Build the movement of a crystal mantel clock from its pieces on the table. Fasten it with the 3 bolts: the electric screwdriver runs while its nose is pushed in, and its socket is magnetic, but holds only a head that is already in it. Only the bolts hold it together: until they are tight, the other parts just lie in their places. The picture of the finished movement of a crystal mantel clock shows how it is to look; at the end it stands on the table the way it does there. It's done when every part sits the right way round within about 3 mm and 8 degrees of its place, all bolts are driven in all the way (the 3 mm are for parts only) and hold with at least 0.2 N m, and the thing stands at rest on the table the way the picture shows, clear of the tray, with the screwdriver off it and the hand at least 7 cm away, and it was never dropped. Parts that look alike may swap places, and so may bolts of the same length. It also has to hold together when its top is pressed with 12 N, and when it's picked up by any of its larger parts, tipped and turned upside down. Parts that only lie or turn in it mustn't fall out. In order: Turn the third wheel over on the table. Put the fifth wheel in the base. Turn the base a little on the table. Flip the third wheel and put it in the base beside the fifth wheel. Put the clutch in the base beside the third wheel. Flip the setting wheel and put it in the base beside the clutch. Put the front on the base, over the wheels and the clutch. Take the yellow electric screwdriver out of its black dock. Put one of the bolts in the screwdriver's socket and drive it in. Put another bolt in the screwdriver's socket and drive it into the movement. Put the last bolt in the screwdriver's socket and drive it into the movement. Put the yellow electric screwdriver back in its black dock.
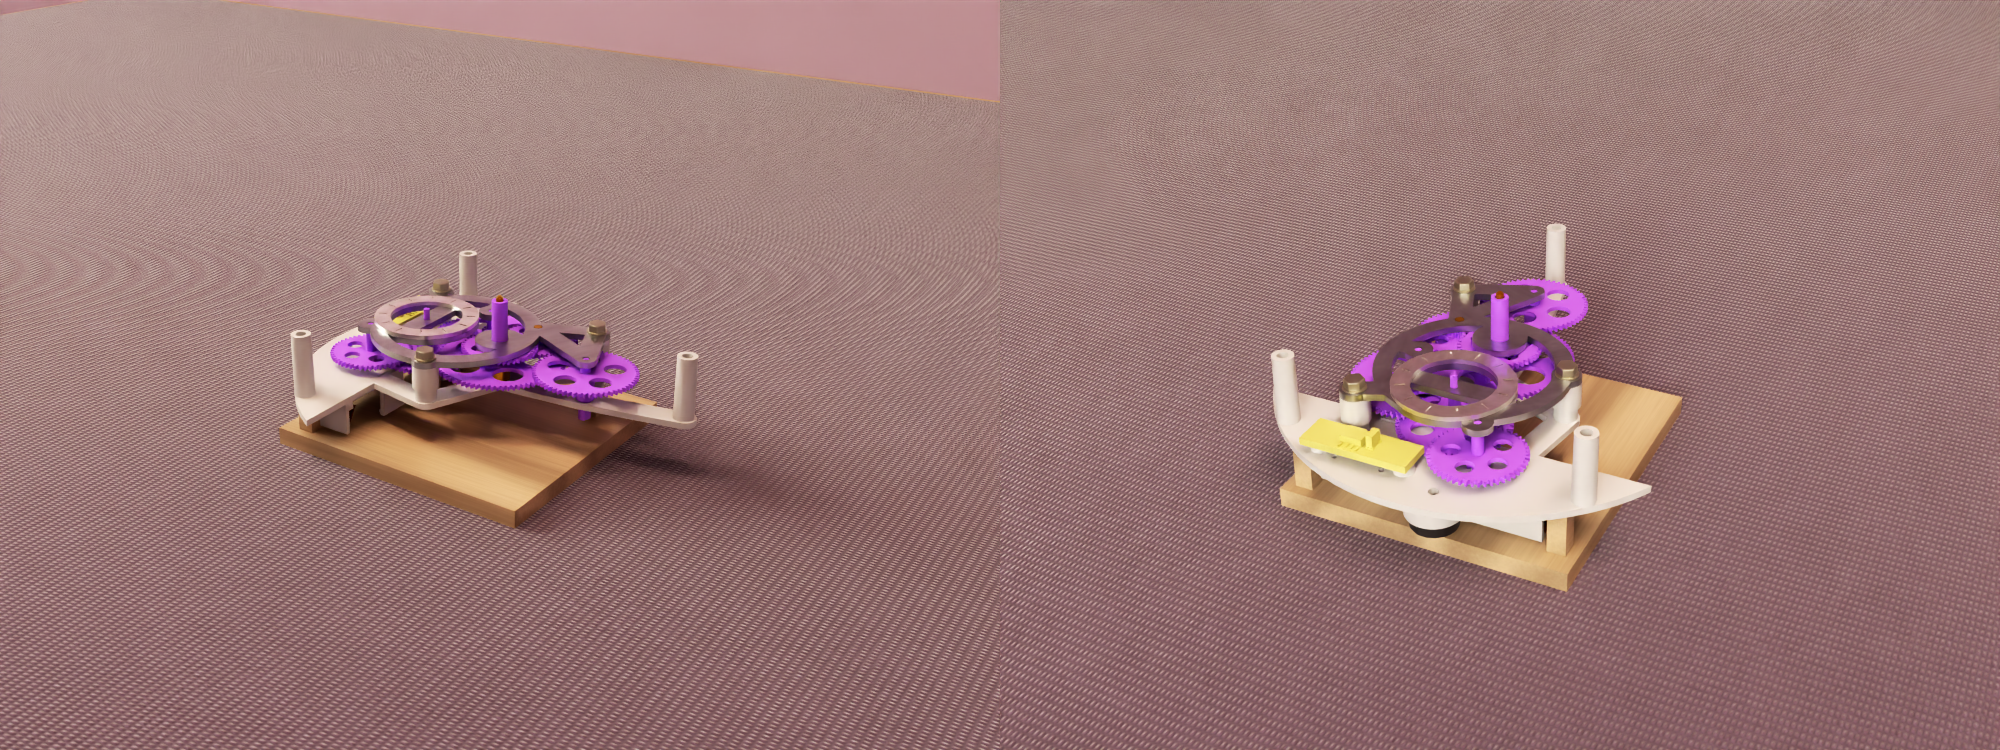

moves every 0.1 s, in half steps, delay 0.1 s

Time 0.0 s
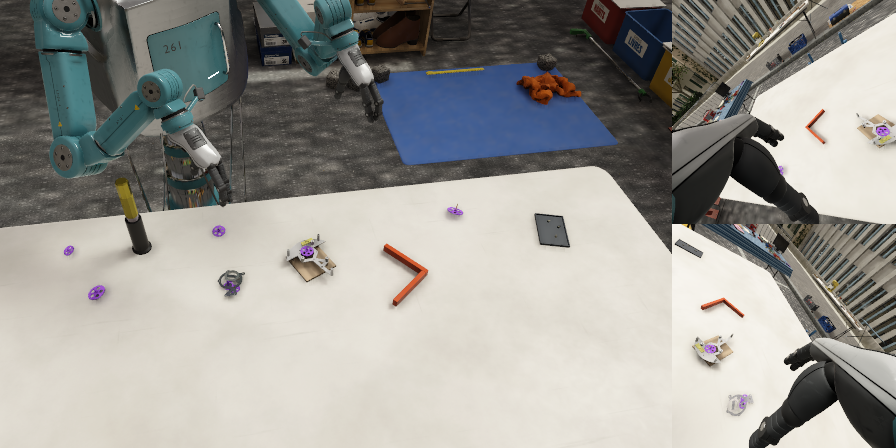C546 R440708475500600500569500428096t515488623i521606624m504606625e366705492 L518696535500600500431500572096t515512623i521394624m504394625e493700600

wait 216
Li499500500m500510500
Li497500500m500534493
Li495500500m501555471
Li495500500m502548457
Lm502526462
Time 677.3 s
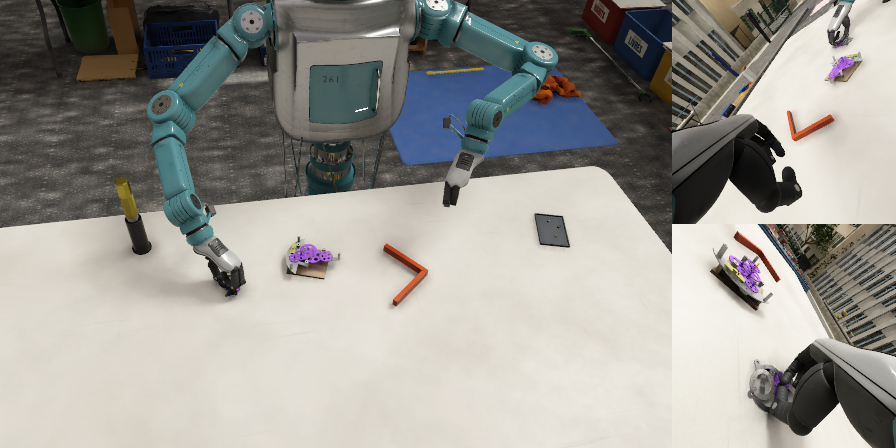C546 R446777459500598480584489447000t517536605i519553607m507544573e405714545 L580743505499600500541500591009t518471607i518436608m507457574e637693583

R501490499t501504499i501497499m500500497
R501486499t500503499m500500497
R500484500i500497499m500500497e493486498
R500488500t500504499i500496499m500500497
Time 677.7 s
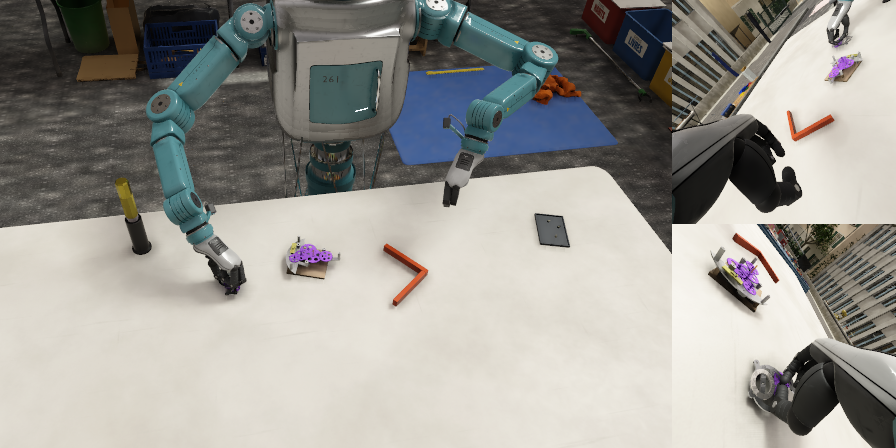C546 R446774458500598479584489447000t518537605i520553607m507544569e404712545 L580743505499600500541500591009t518471607i518436608m507457574e637693583

Rm500500497
R500498500m500500497
Rt501505498i501495498m500500497
hold
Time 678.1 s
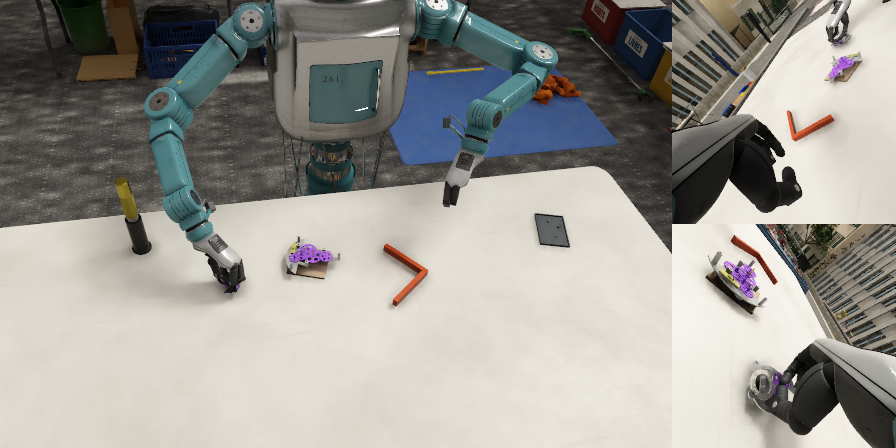C546 R446773458500598479584489447000t518537606i519553608m507544565e403712545 L580743505499600500541500591009t518471607i518436608m507457574e637693583

Rm500501498
hold
hold
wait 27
Ri501495497
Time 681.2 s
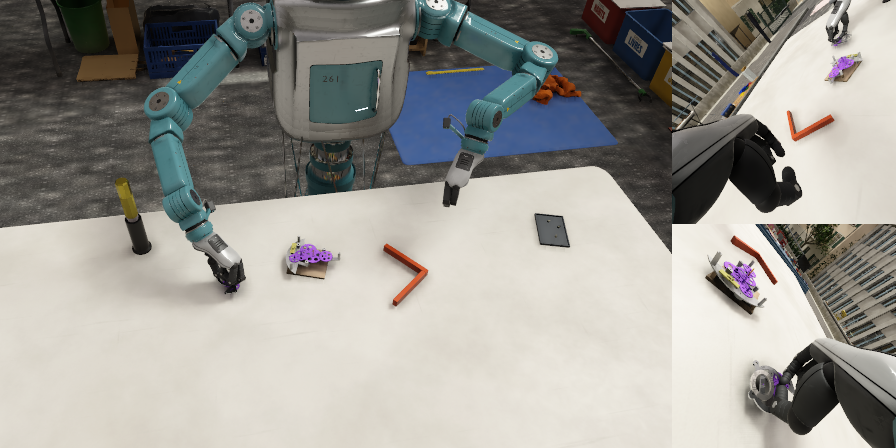C546 R446773458500598479584489447000t518537606i519552608m507545563e403712545 L580743505499600500541500591009t518471607i518436608m507457574e637692583

hold
hold
hold
hold
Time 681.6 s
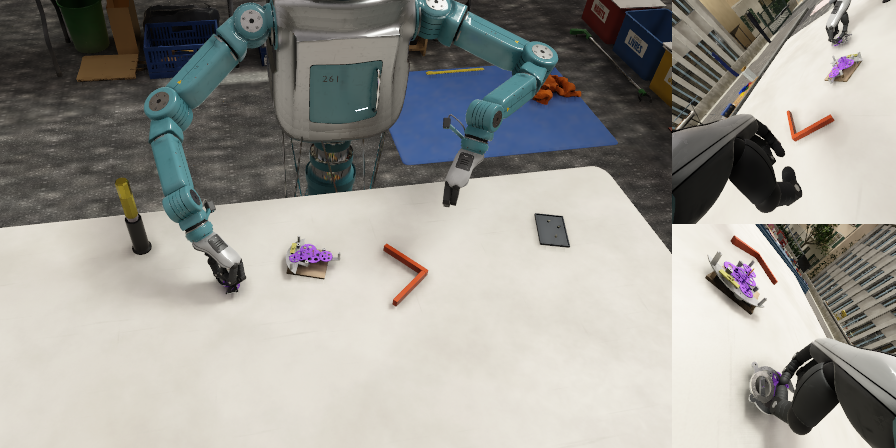C546 R446773458500598479584489447000t518537606i520552608m507545563e403712545 L580743505499600500541500591009t518471607i518436608m507457574e637692583

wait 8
R501488501501496501500
R506474503501494501500
R514454506501484501500
R525444512503474500500
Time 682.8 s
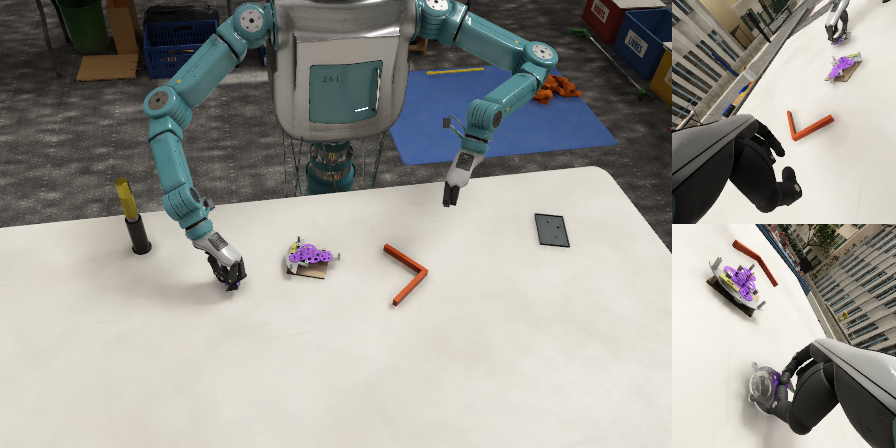C546 R447769459500598480586490450000t518537606i520552608m507545563e403710544 L580743505499600500541500591009t518471607i518436608m507457574e637693583

R536446518503468500500
R545458521503466500500
R550468521503464500500
R550476521503464500500
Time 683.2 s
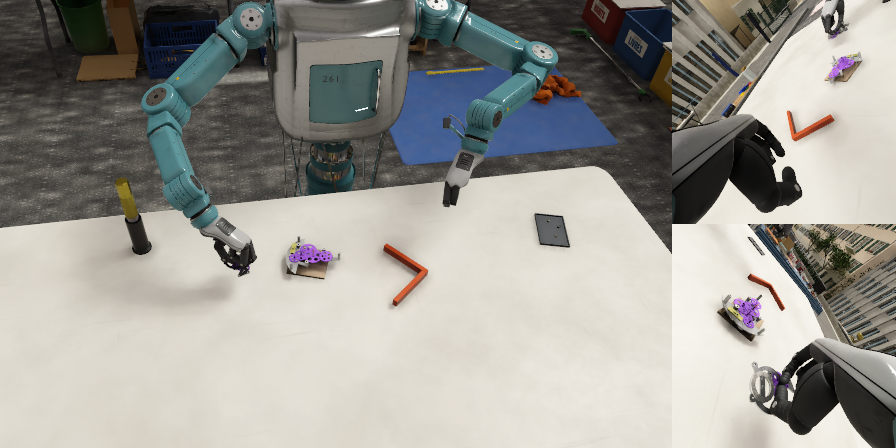C546 R455759463504598482595490471000t518537606i520552608m507545563e405708541 L580743505499600500541500591009t518471607i518436608m507457574e637692583

R548482521503464500500t501505498
R548486521503464500500
R548488521501464499500
R548490521501464499500
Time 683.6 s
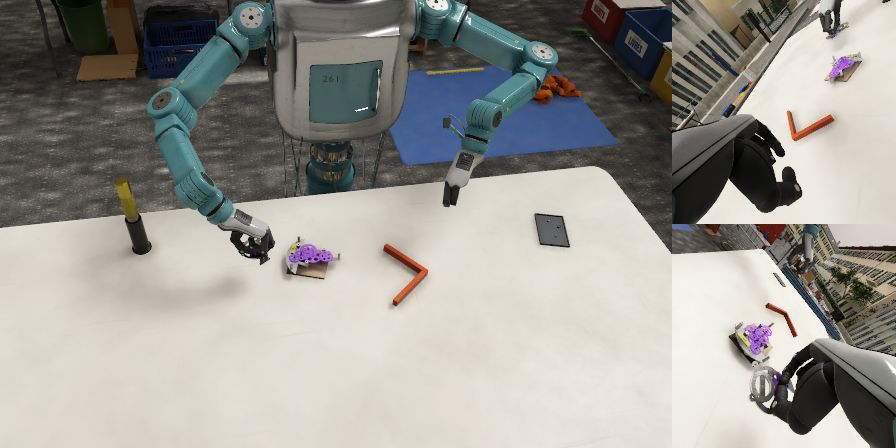C546 R465755468509599485600491497000t518537607i520552608m507545563e410708536 L580743505499600500541500591009t518471607i518436608m507457574e637692583

R548490521500464500500
R548492521500464500500
R548490521500464500500
R549490522500464497500e535494475
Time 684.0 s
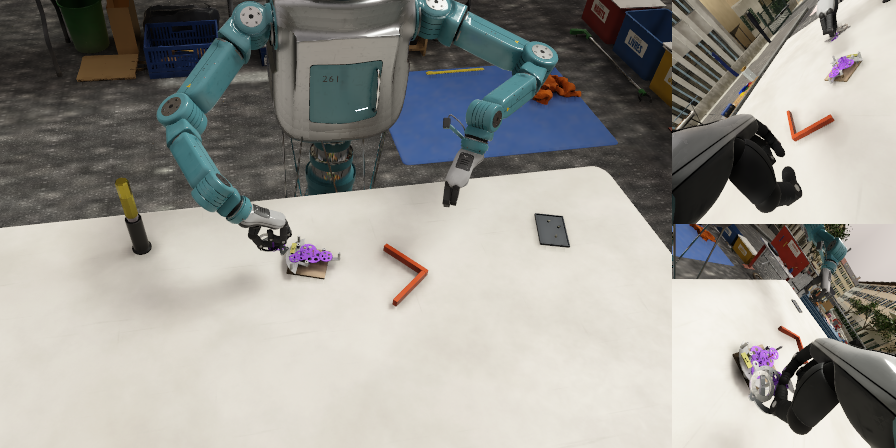C546 R476753472513598488597491524000t518537607i520552608m507545563e417708532 L580743505499600500541500591009t518471607i518436608m507457574e637692583

R552490523500464497500
R553492524499464499500
R555492525499466499500
R555492525499468499500
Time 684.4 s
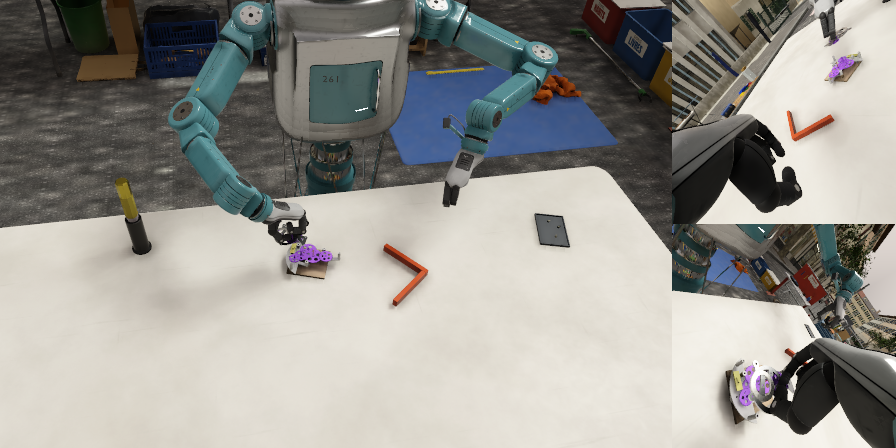C546 R487751478517598491587489549000t518537607i520552608m507545563e426707527 L580743505499600500541500591009t518471607i518436608m507457574e637693583

R552494525499472499500
R545494521499478499500
R535494516499484499500
R527494511499490499500
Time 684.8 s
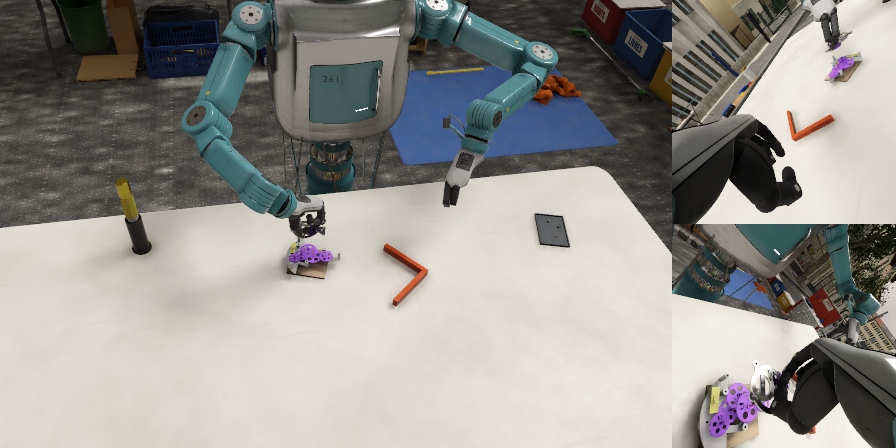C546 R497750483519598493576489564000t518537607i520552608m507545563e433707525 L580743505499600500541500591009t518471607i518436608m507457574e637693583

R514498506
hold
R501500501t502505498
hold
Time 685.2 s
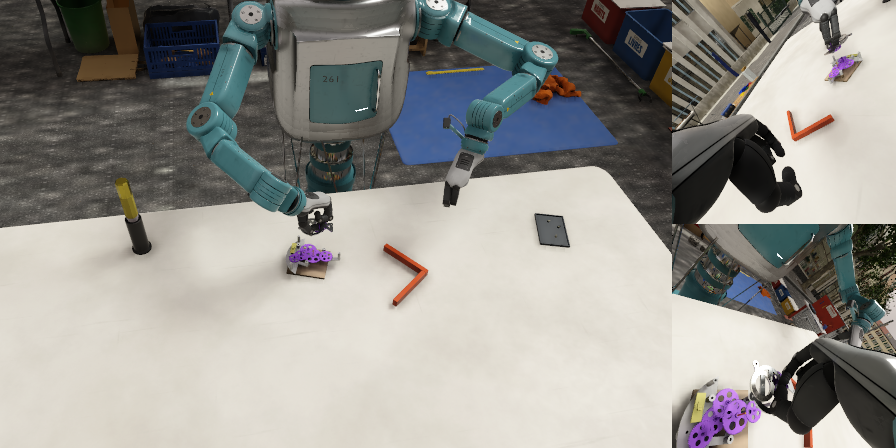C546 R500750484520598493574489567000t518537607i520552608m507545563e434707524 L580743505499600500541500591009t518471607i518436608m507457574e637693583

hold
hold
hold
hold
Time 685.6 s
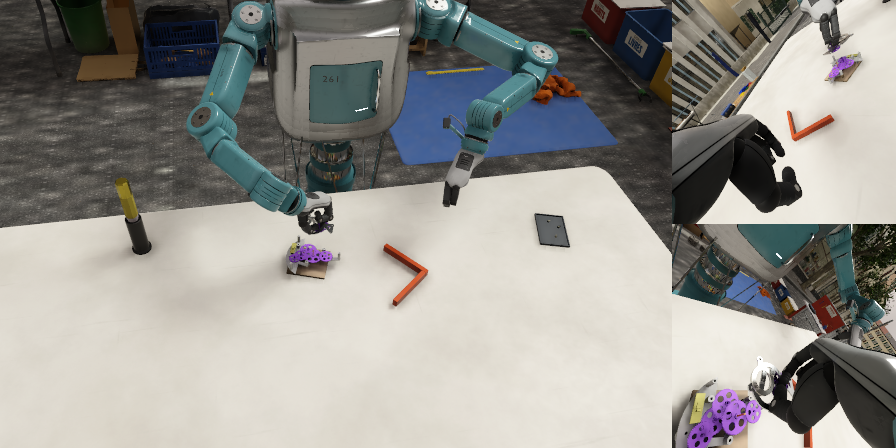C546 R500749484520598493574489567000t519537607i520552608m507545563e434707524 L580743505499600500541500591009t518471607i518436608m507457574e637693583

hold
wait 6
Rt500505497
hold
hold
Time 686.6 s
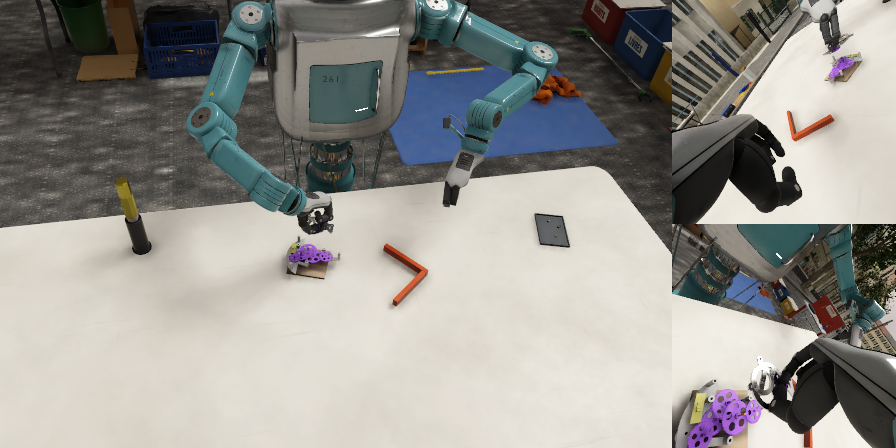C546 R500749484520598494574489566000t519537607i520552608m507545563e434707524 L580743505499600500541500591009t518471607i518436608m507457574e637693583

hold
hold
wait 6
Rt501505498
hold
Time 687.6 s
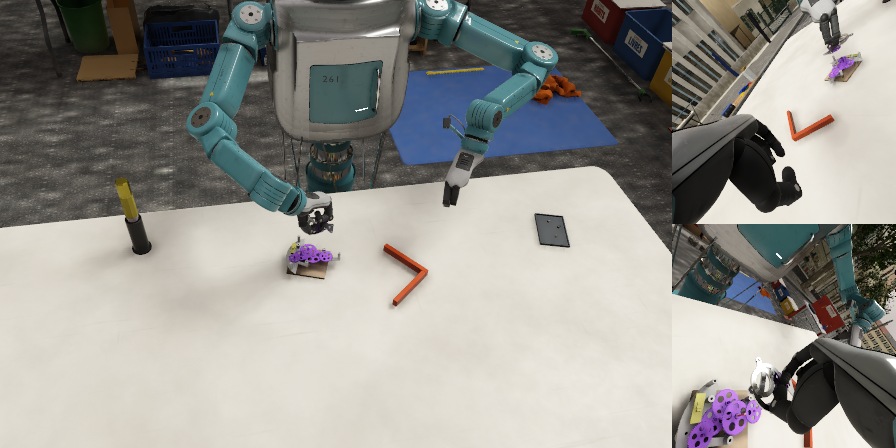C546 R500749484520598494574489566000t519537607i520552608m507545563e434707524 L580743505499600500541500591009t518471607i518436608m507457574e637693583

hold
hold
Ri500495496
hold
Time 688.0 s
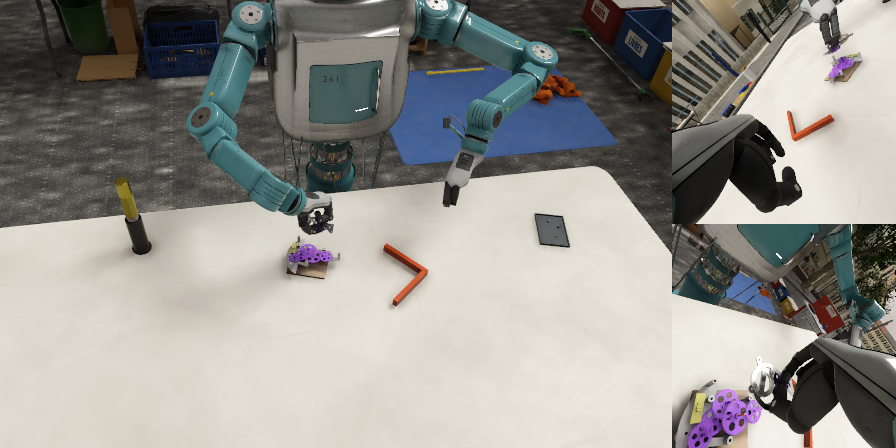C546 R500749484520598494574489566000t519537607i520552608m507545563e434707524 L580743505499600500541500591009t518471607i518436608m507457574e637693583

hold
hold
Ri501495497
hold
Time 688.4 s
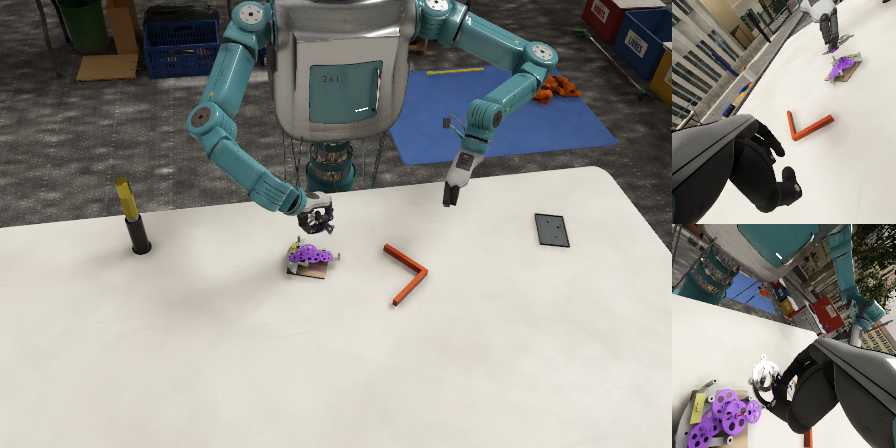C546 R500749484520598494574489566000t519537607i519553608m507545563e434707524 L580743505499600500541500591009t518471607i518436608m507457574e637693583

Rt500505498
hold
hold
hold
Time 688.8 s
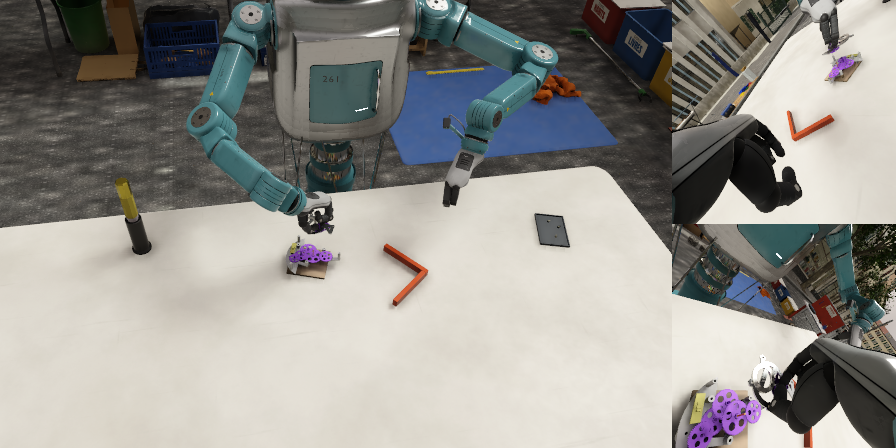C546 R500749484520598494574489566000t519537607i519553608m507545563e434707524 L580743505499600500541500591009t518471607i518436608m507457574e637693583

hold
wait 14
B500498501
B499490509
Rt500505498 B497476523
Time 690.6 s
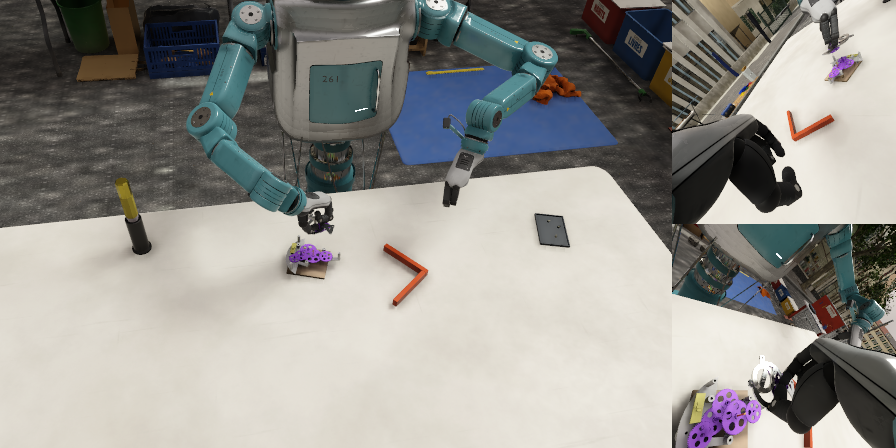C546 R500749484520598494573489567000t519537607i519553608m507545563e433707523 L580743506499600500540500592009t518471607i518436608m507457574e635693584

B495462536
B494451546
B495446551
B495447550
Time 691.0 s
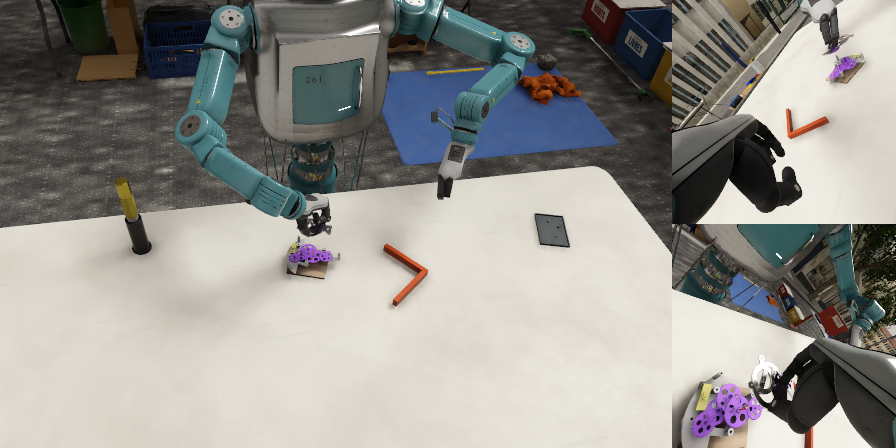C546 R498749482521598496564489576000t519537607i519553608m507545563e427707512 L575743514499600500528500596009t518471607i518436608m507457574e619693599

Rt500505497 B495453544
B496463535
B498478522
hold
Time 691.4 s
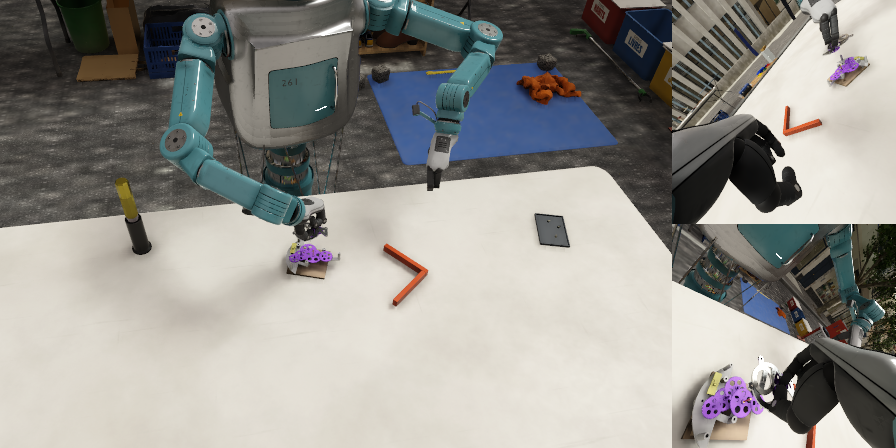C546 R496749479521598499555489583000t519537607i519553608m507545563e423707502 L569743520499600500517500599009t518471607i518436608m507457574e604693610

hold
hold
hold
hold
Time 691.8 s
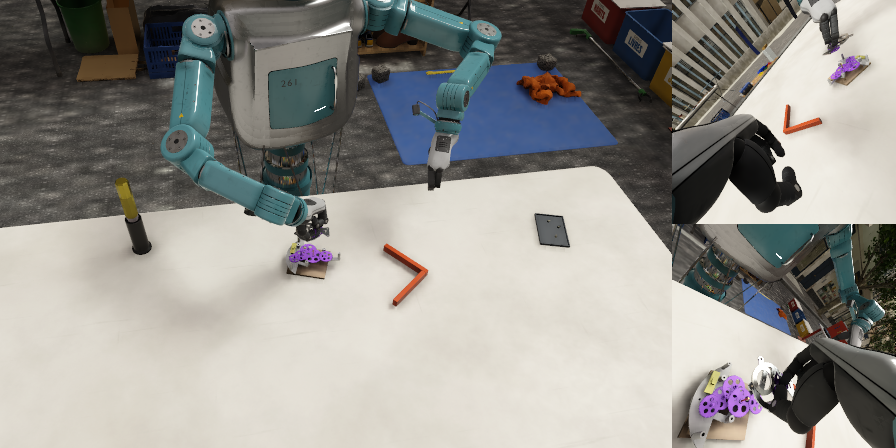C546 R497749480521598499555489583000t519537607i519553608m507545563e423707502 L570743520499600500517500599009t518471607i518436608m507457574e605693610

hold
hold
hold
hold
hold
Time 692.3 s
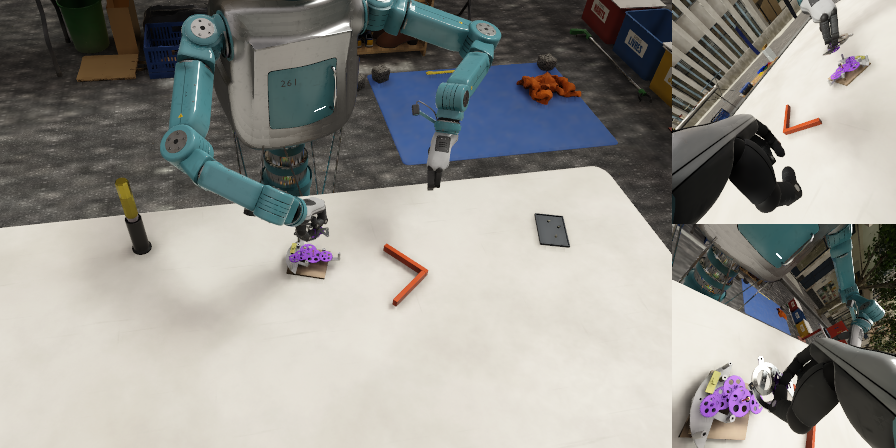C546 R497749480521598499555489583000t518537607i519553608m507545563e423707502 L570743520499600500517500599009t518471607i518436608m507457574e605693610

hold
hold
Rt499504498
hold
hold
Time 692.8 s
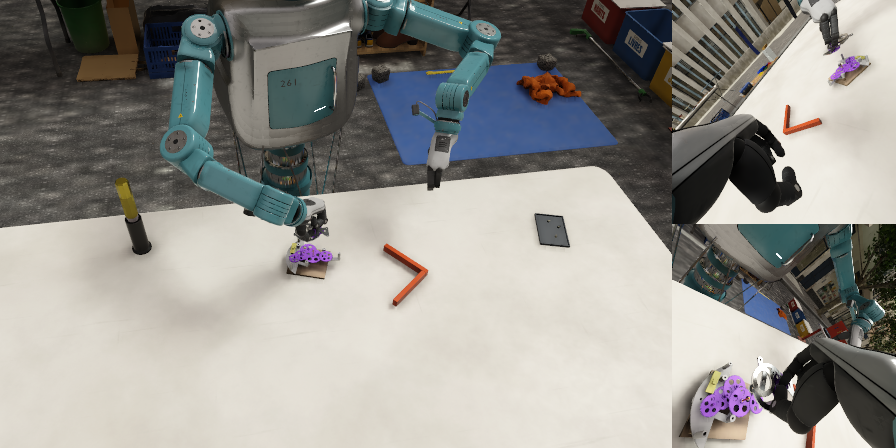C546 R497749480521598499555489583000t518537607i519553608m507545563e423707502 L570743520499600500517500599009t518471607i518436608m507457574e605693610

hold
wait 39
R500506500500498500500 L489504491499498499500
R499516501500496500500 L472510474496494496500
R499530501497492500500 L452520458493490490500
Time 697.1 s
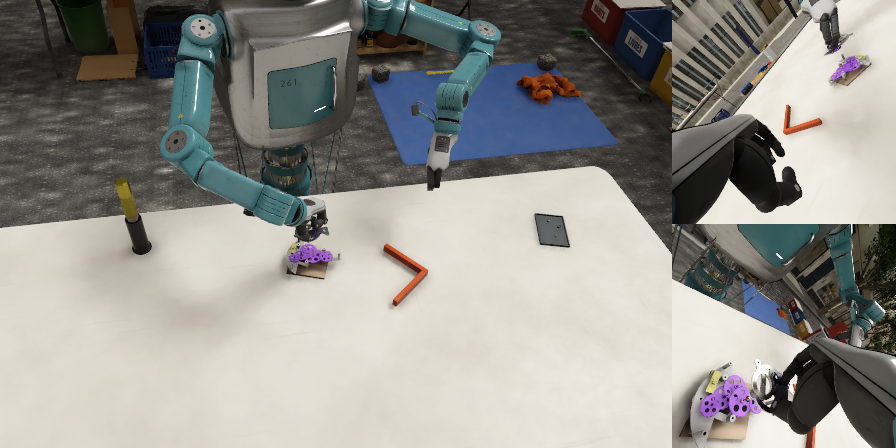C546 R497750480521598499554489583000t518537607i519553608m507545563e424708502 L568744519500600499516501599009t518471607i518436608m507457574e604694607

R497540503497488500500 L436526445490486484500
R497542503497488500500 L428530439486482480500
R497536500497490500500 L425530436484478480500
R499528499499494501500 L424530437481476480500e429546413
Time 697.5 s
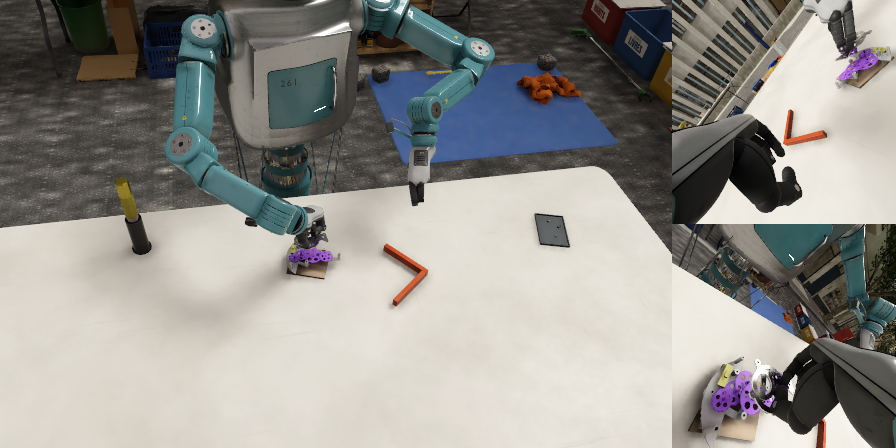C546 R497758480521598499548491587000t518537607i519553608m507545563e426710504 L556749507512599493505507600009t518471607i518436608m507457574e595703590

R499520499499496501500 L425530436478476480500
R500514500 L425534436478478480500
R501510501 L425536436478478480500e399542428
Rt501505497 L429534440481482483500
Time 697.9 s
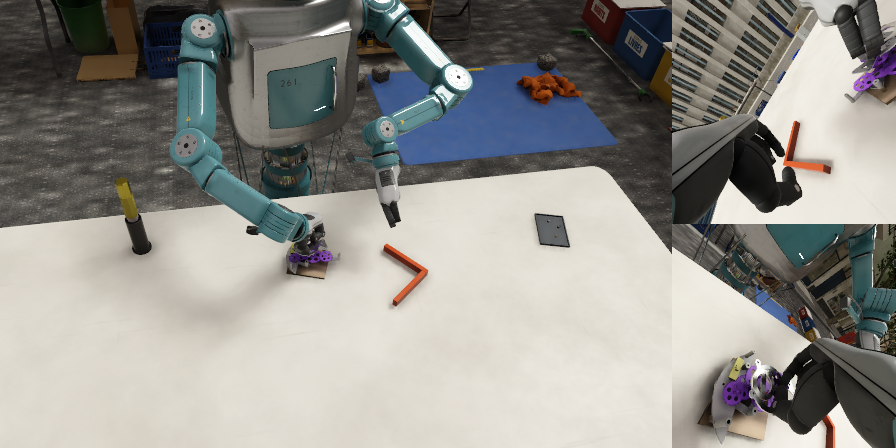C546 R497762480521598499545492589000t518537607i519553608m507545563e428711504 L541756493528594482490521597009t518471607i518436608m507457574e576712573

R500502500 L436530445482486487500
L450528456488490490500
L465526469492494494500
L481524485494496497500
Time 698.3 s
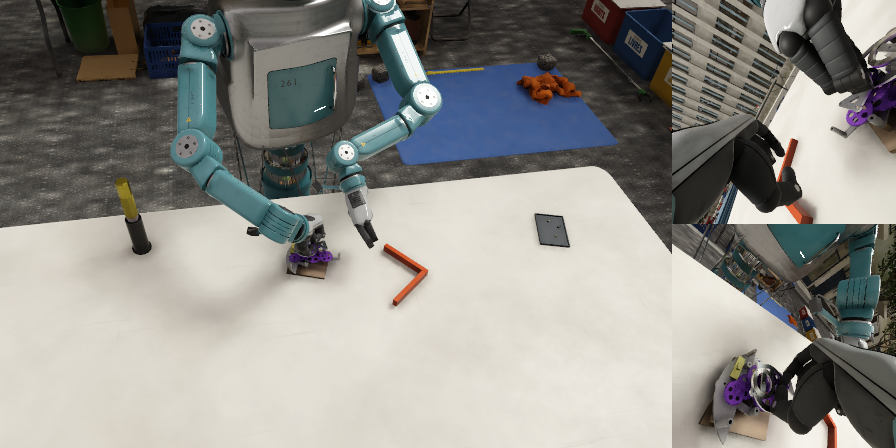C546 R497763480521598499545492589000t518537607i519553608m507545563e428711504 L529762481539589476483533593009t518471607i518436608m507457574e559717565

L493520496
L497514500
hold
hold
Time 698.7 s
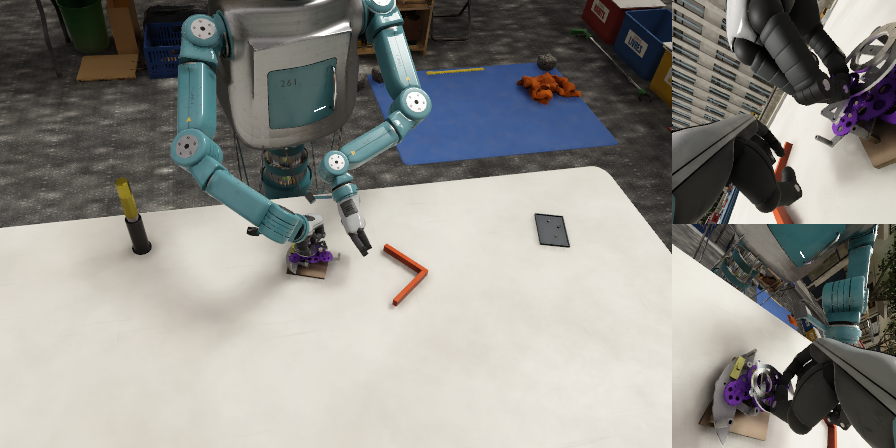C546 R497763480521598499545492589000t518537607i519553608m507545563e428711504 L527766480540588475482535592009t518471607i518436608m507457574e556718565

hold
hold
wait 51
R500500500501508499500
R499504501507520496500
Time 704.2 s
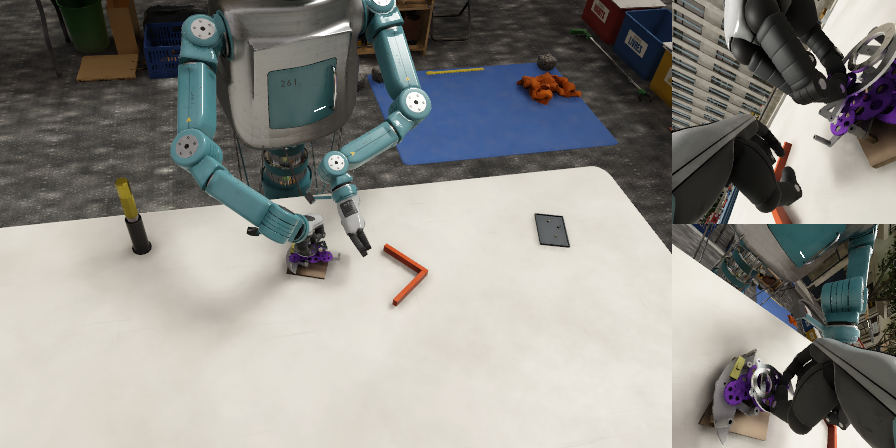C546 R497763480521598498547491588000t518537607i519553608m507545563e427712504 L527766480540588475482535592009t518471607i518436608m507457574e556718565

R499504501507520496500
hold
R500500500
hold
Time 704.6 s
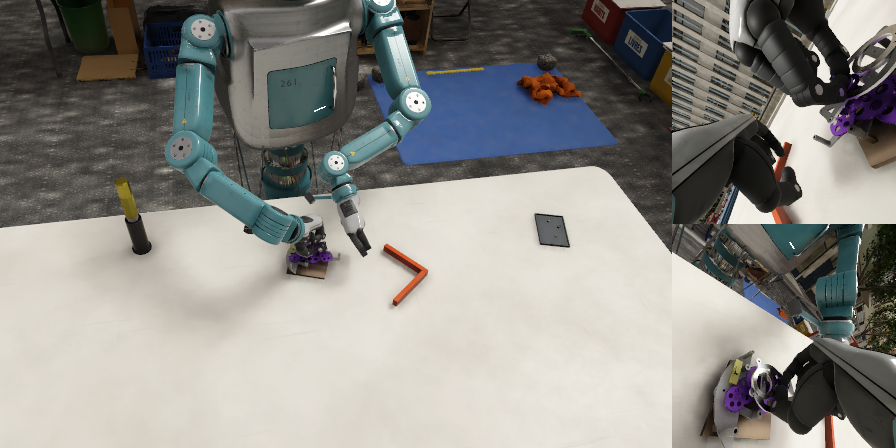C546 R497764480523597500554488583000t518537607i519553608m507545563e424713505 L527766480540588475482535592009t518471607i518436608m507457574e556718565

R500504500
R500506500
hold
R500502500500502500500
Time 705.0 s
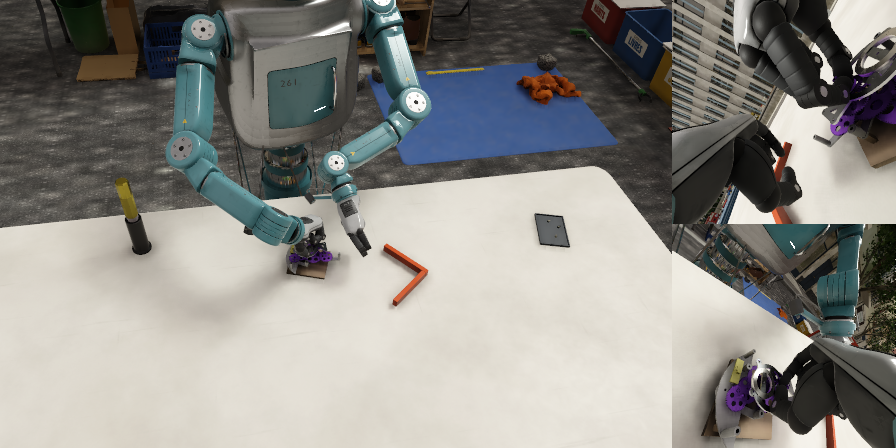C546 R497764480523597500554488583000t518537607i519553608m507545563e425714505 L527766480540588475482535592009t518471607i518436608m507457574e556718565

hold
hold
hold
hold
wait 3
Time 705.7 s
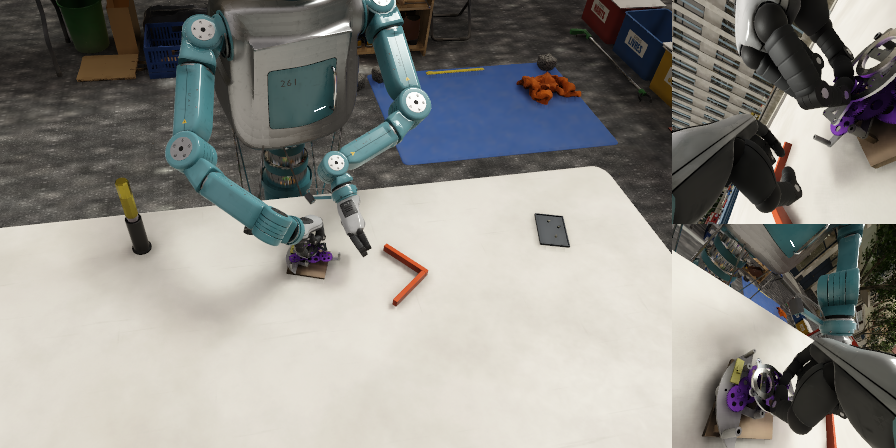C546 R497764480523597499555488582000t518537607i519553608m507545563e424714505 L527765480540588475482535592009t518471607i518436608m507457574e556718565

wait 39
R500502500
R499506501500498500500
R499510501
R500508500
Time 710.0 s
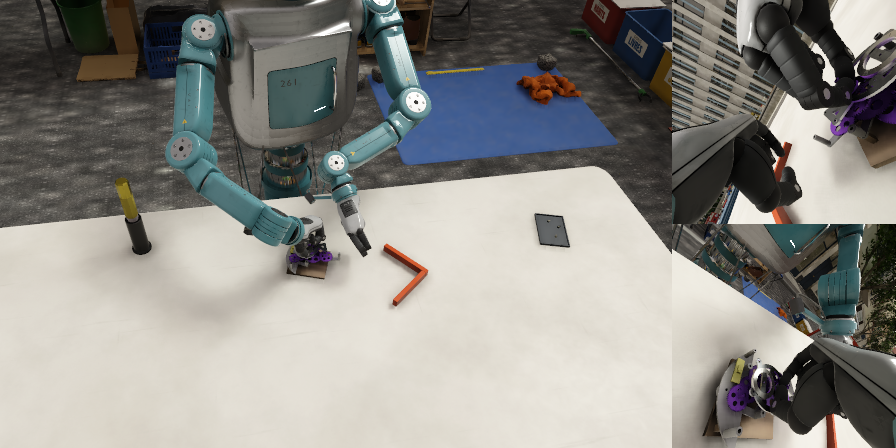C546 R496765480523597500554488583000t518537607i519553608m507545563e425714506 L527766480540588475482535592009t518471607i518436608m507457574e556718565

R501506499
R501504499
R500504500
R500504500
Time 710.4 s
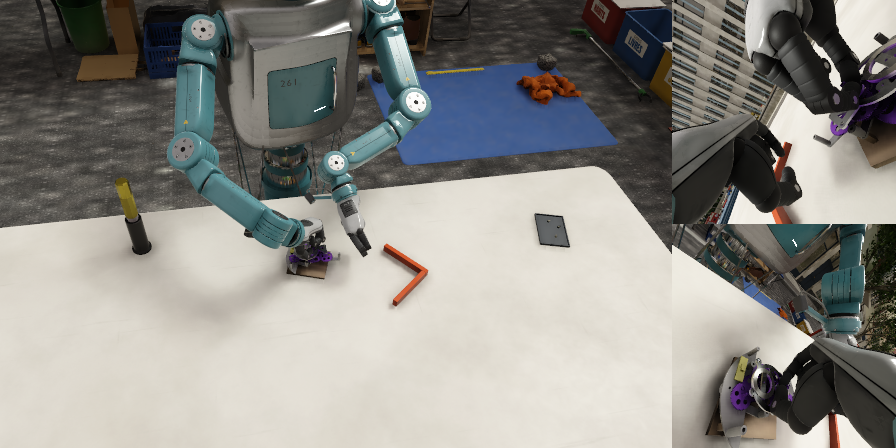C546 R497767480523597500554488583000t518537607i519553608m507545563e425714506 L527766480540588475482535592009t518471607i518436608m507457574e556718565

R500504500
R499502501500496500500
R499502501
R500500500500504500500
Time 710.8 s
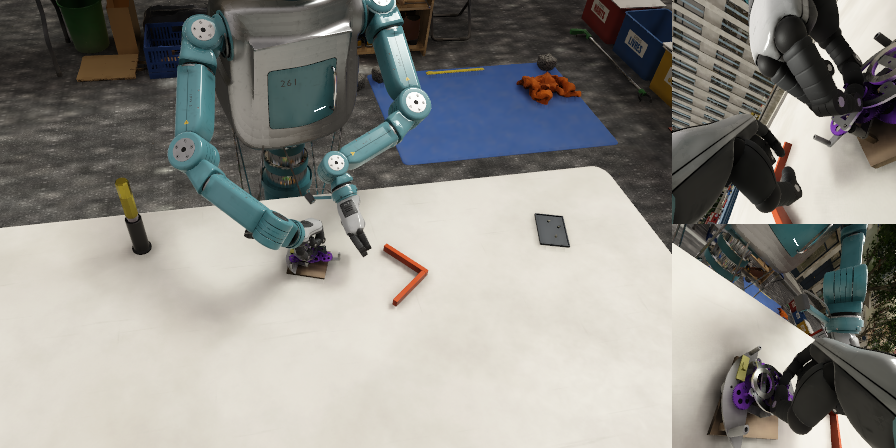C546 R496767480523597500553488584000t518537607i519553608m507545563e426714506 L527766480540588475482535592009t518471607i518436608m507457574e556718565

R500500500500508500500t500504498
R500500500500502500500
R500500500
hold
